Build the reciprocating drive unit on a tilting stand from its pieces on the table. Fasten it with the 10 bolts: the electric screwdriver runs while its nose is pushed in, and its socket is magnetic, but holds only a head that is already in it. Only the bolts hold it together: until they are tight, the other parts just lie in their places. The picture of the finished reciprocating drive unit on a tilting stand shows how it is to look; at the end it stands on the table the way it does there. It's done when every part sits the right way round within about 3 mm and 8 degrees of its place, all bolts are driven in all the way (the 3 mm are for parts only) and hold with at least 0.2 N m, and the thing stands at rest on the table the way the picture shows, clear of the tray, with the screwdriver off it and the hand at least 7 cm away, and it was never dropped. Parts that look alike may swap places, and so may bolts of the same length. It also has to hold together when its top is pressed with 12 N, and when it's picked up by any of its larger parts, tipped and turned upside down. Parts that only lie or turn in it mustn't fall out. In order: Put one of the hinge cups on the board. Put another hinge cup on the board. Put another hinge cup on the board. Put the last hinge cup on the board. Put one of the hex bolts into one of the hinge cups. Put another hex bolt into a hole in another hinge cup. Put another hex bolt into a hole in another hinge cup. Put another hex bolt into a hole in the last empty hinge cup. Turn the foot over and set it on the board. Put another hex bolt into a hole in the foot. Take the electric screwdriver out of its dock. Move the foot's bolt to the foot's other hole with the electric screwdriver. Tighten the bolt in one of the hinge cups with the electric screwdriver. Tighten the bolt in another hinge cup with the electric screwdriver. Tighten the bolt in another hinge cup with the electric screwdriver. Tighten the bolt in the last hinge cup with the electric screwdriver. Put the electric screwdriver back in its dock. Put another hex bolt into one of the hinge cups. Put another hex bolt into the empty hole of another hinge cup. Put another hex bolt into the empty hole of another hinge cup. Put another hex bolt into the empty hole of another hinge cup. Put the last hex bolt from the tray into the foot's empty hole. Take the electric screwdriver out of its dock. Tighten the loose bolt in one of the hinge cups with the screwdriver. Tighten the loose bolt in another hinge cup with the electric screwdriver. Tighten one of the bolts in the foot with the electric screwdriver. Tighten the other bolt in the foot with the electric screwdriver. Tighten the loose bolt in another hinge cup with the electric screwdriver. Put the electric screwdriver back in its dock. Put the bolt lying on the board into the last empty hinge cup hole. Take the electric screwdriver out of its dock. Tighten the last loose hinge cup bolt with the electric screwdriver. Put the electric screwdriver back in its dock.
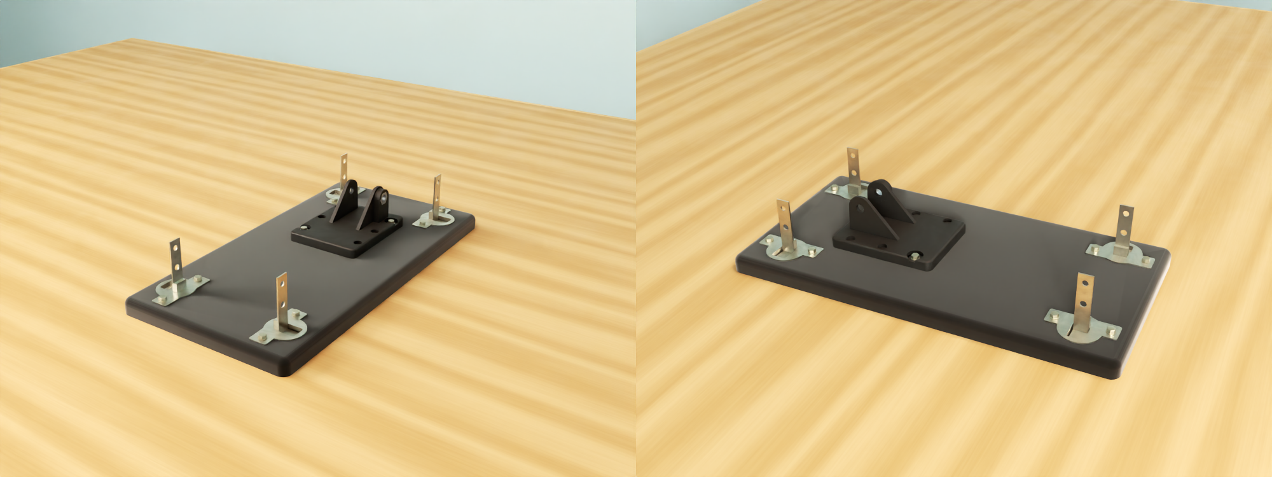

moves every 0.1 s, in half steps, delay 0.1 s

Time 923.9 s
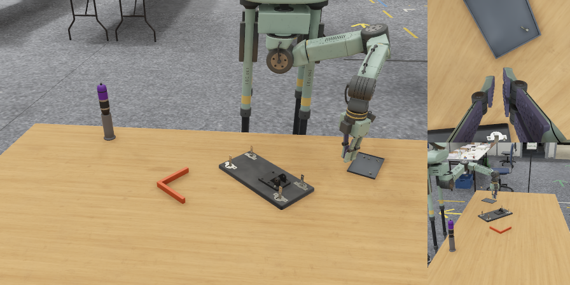C531 R618679533499600504558503419012e653602616

R570514550499434498500e524518572
R570514550499432498500
R570514550499432498500
R565514547499436498500
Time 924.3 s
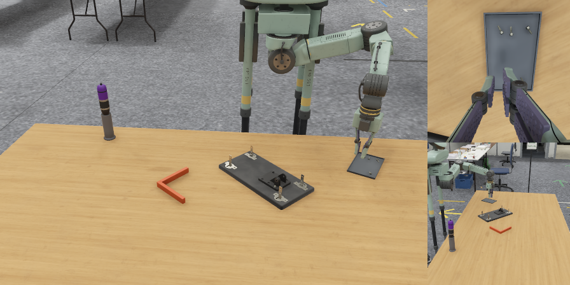C531 R635682545499600501592501462012e657604631

R553518538498448500500
R537522526498464500500
R519526513500482498500e503502513
R507524506500494498500
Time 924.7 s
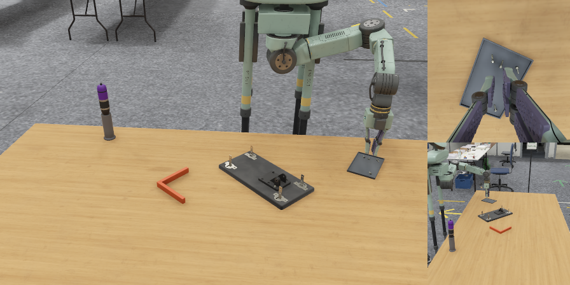C531 R643686551500600500599500488012e658605638

R500514502
R500506502
R500500500500500500500
R500500500
